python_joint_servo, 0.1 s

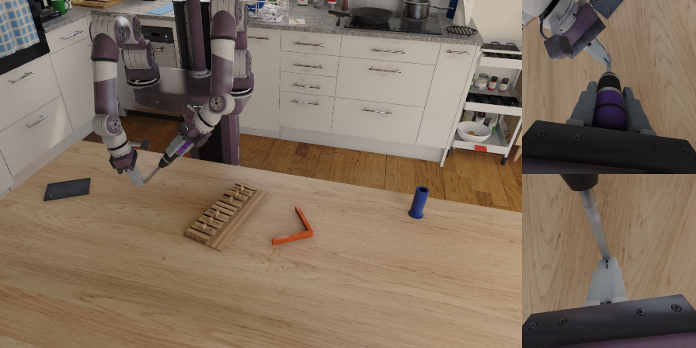R joints -13 40 27 82 26 35 62, 461 -37 89, -8 23 -97, 94 34 1, 2. L joints 9 0 59 95 74 46 -12, 418 87 197, 24 -66 -71, -79 29 -54, 36. Torso joints 707. Base. Camera 1396 602 876, -79 -19 -58, -23 97 0
right.servo_j([-0.232, 0.693, 0.478, 1.438, 0.451, 0.604, 1.075])
right.gripper.move(0.002)
left.servo_j([0.148, -0.002, 1.022, 1.654, 1.296, 0.803, -0.214])
left.gripper.move(0.036)
torso.move(0.707)
base.move(0.000, 0.000, 0.000)

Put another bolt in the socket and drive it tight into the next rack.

right.servo_j([-0.232, 0.692, 0.479, 1.439, 0.455, 0.605, 1.072])
right.gripper.move(0.000)
left.servo_j([0.148, -0.003, 1.022, 1.654, 1.299, 0.805, -0.214])
left.gripper.move(0.026)
